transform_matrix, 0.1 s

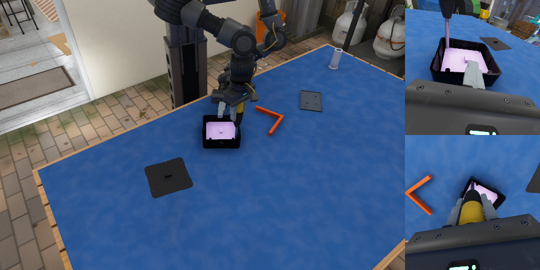R 577 -9 163, 1 0 -100, 35 -94 0, 36. L 441 -21 59, 83 -52 -21, -53 -85 0, 0. Base. Camera 1324 -397 873, -68 23 -70, 33 94 -2
right matrix: 0.938 0.346 0.008 0.577 0.346 -0.938 0.001 -0.009 0.008 0.001 -1.000 0.163; gripper: 0.036
left matrix: 0.177 -0.529 0.830 0.441 -0.105 -0.849 -0.518 -0.021 0.979 0.004 -0.205 0.059; gripper: 0.000
base: 0.000 0.000 0.000

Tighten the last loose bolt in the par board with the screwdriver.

right matrix: 0.938 0.346 0.007 0.579 0.346 -0.938 0.001 -0.009 0.007 0.001 -1.000 0.158; gripper: 0.000
left matrix: 0.193 -0.531 0.825 0.440 -0.122 -0.847 -0.517 -0.019 0.974 -0.001 -0.229 0.050
